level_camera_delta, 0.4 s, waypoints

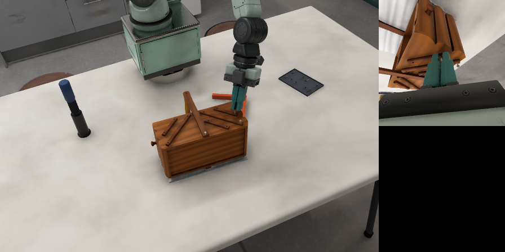R 88 738 818, -19 91 -38, 88 -1 -47, 6. Camera 920, -5 70 71, 100 8 0

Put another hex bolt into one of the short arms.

R500504500500500500494
